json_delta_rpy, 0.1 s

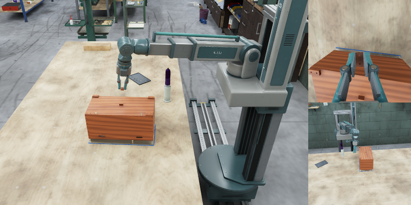R 687 145 199, 14 -12 -98, -99 -7 -13, 16. Base. Camera 527 1374 899, 0 -84 -55, -100 0 0

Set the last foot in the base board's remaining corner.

{"arm": {"position": {"x": 10.1, "y": 15.4, "z": 3.1}, "rotation": {"roll": -1.1, "pitch": -0.4, "yaw": 6.3}, "grip": 0.00}}
